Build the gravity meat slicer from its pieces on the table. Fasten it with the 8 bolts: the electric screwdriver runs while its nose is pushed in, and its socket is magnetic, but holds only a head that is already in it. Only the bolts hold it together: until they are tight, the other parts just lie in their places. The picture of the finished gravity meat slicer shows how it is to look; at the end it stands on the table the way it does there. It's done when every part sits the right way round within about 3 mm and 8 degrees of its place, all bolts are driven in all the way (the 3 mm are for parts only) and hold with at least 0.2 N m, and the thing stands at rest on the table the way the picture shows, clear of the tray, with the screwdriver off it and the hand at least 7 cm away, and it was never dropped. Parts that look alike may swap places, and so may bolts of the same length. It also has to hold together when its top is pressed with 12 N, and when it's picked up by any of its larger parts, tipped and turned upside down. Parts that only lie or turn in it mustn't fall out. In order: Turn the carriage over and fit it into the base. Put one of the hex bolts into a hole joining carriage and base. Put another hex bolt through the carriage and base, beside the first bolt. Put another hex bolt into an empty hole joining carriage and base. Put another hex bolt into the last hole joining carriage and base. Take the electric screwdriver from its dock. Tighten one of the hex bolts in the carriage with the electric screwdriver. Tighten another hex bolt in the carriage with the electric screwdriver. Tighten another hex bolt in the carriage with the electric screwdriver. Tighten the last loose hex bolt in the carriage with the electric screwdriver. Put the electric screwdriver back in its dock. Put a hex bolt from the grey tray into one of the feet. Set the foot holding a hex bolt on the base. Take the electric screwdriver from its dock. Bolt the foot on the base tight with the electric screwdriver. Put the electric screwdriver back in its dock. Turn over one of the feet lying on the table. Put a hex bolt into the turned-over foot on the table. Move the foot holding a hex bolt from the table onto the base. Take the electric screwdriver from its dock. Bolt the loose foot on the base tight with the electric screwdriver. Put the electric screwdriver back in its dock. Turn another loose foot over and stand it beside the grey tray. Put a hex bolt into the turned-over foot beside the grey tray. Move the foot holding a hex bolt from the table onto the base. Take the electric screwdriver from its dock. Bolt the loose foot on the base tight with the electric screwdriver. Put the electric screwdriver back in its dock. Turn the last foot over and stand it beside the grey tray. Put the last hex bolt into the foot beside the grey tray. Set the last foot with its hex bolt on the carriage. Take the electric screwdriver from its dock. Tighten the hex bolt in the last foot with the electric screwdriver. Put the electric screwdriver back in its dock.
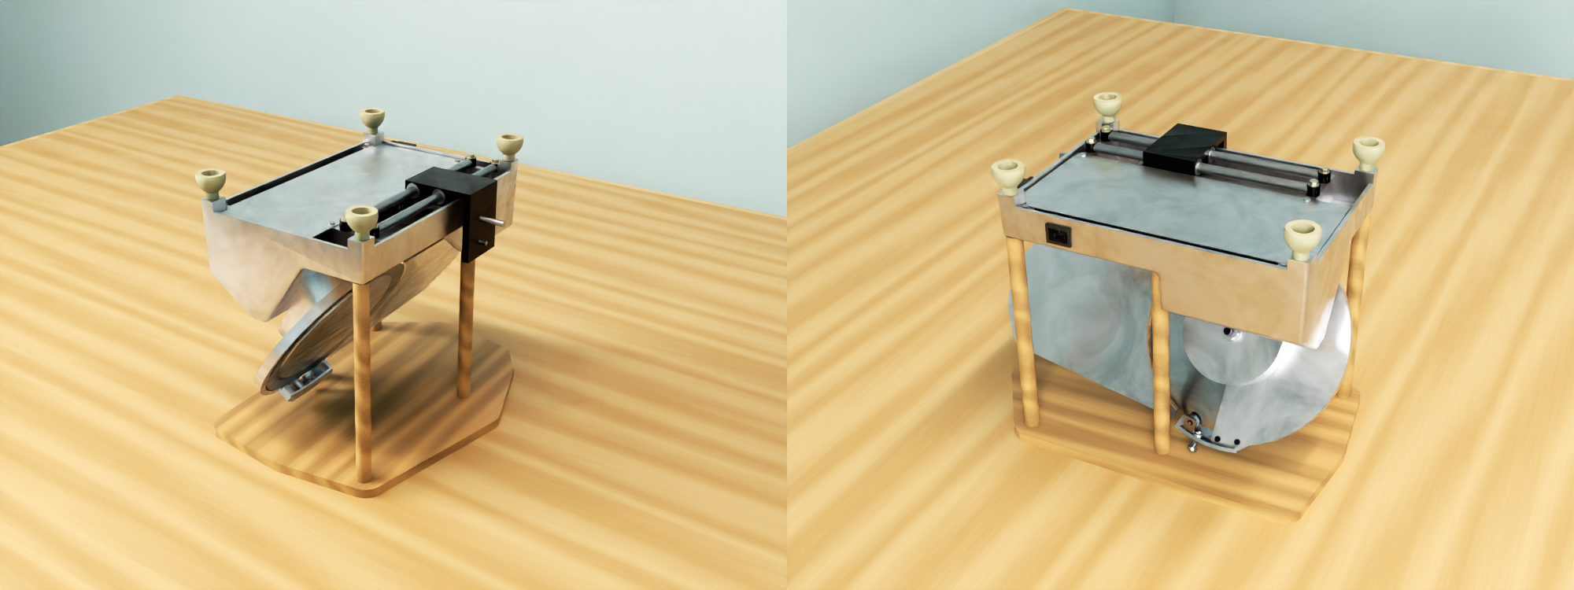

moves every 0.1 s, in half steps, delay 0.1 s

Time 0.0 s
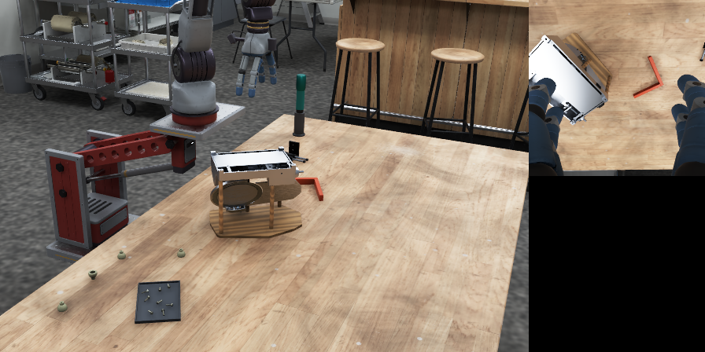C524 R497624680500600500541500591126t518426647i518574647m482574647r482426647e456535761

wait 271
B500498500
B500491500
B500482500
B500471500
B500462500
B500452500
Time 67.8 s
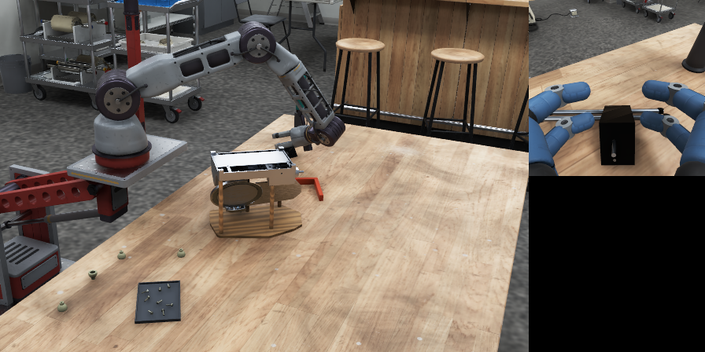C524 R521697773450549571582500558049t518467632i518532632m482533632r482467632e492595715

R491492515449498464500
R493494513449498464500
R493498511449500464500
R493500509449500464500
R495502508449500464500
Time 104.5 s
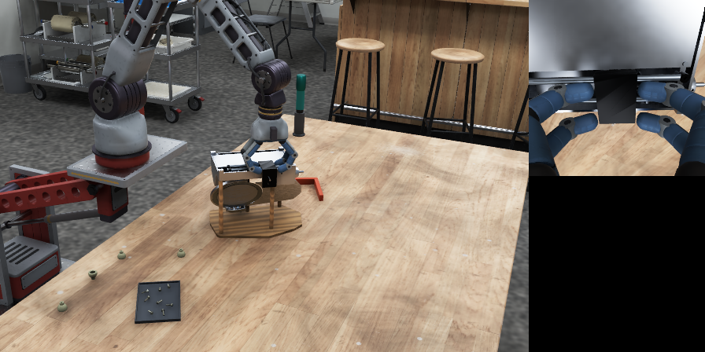C524 R505667629499600501598501522047t518468631i518531630m482530630r482469630e443544665

Ri500501500r500499500
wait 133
R500498500
R500492500
R500482500
R500470498
R498458498
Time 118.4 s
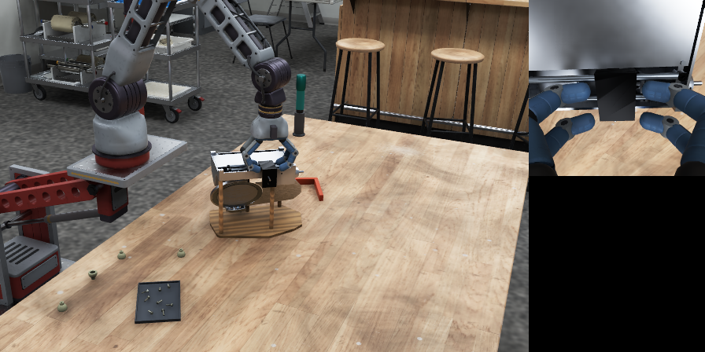C524 R505664629499600501598500522048t518468630i518532630m482532630r482468630e441543666

R498446498
R494442496500504500500t500498504i500503504m500503504r500497504
R485450485502512502500t500494509i500507509m500507509r500493509
R476466468502522500500t500491513i500510513m500506511r500494511
R466486451502530500500t500489512i500510512m500506511r500494511
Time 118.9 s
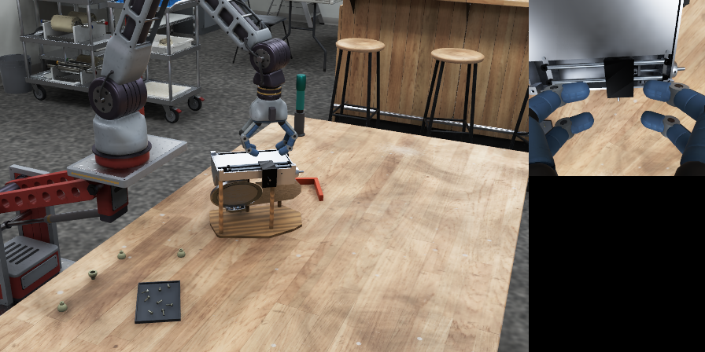C524 R503652626499600502599501516057t518464637i518537636m482537636r482463636e435540668

R455504436504540500500t500489508i500510508m500510508r500490508
R446518425504548500500t500489503i500510504m500513505r500487505
R442524417504552500500t500489501i500510501m500514502r500486502
R440526417502554500500t500489500i500511501m500513501r500487501
R439528415502554498500t500489500i500511500m500512500r500488500
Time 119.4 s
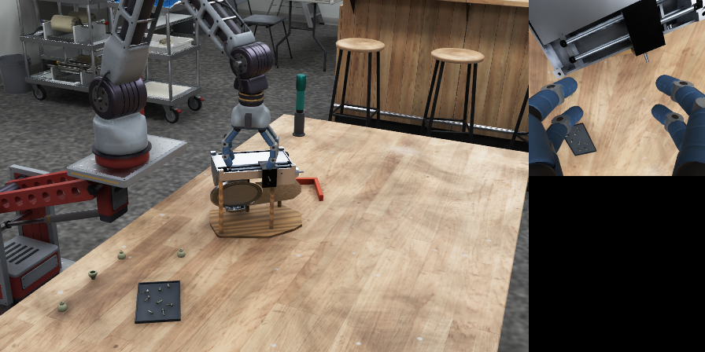C524 R493653611500600505598500483088t518448647i518551647m482551646r482449646e432541661

R436528417502554498500i500508500
R439530415504554498500
R439530415502554498500
R437530413502554498500
R437528413502554498500
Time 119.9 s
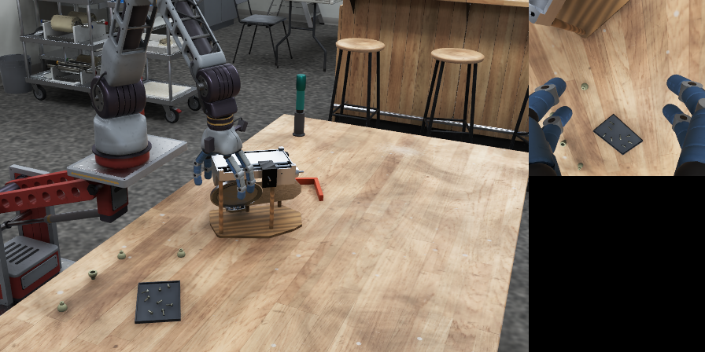C524 R476661587505600507576500435109t518437647i518562647m482563647r482437647e428546646

R439526413502554498500
R437526415500554496500
R437526415500554496500
R437528415500554496500
R440528417500554498500
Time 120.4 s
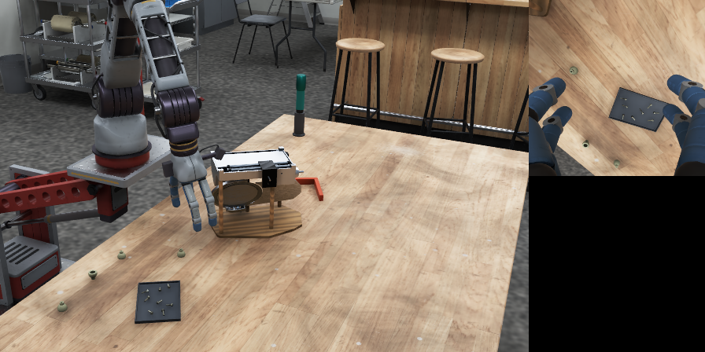C524 R460668565511599505538501408109t518437647i518562647m482563647r482437647e422553632

R442526419500552498500
R446524425498548496500
R453520438498542496500
R462516453498532498500
R474510468498522500500
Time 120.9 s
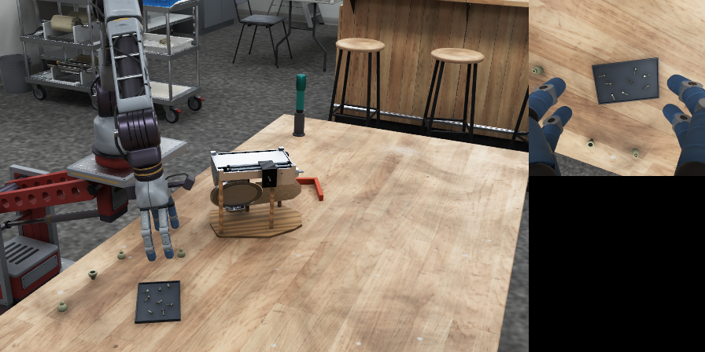C524 R447674546516599500497500400109t518437647i518562647m482563647r482437647e416560622

R483506481500514500500
R493502489500506500500
hold
R500500500
hold
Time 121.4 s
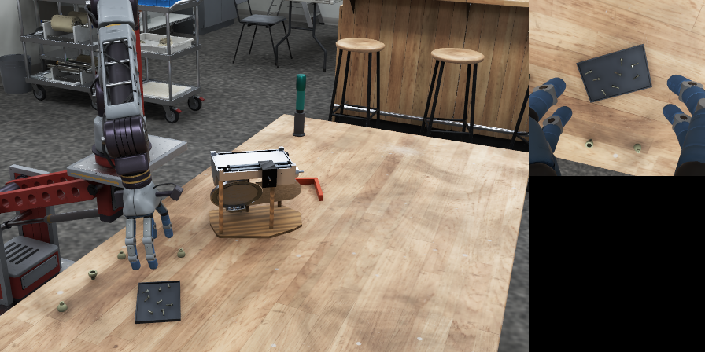C524 R444675543516599499489500401109t518437647i518562647m482563647r482437647e415561620

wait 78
R504504500
R508512499t500502500i500499500m500499500r500501500
R514526497t500506500i500496500m500495500r500505500
R518538495t500509500i500492500m500492500r500508500
R527554492500502500500t500511500i500490500m500489500r500511500
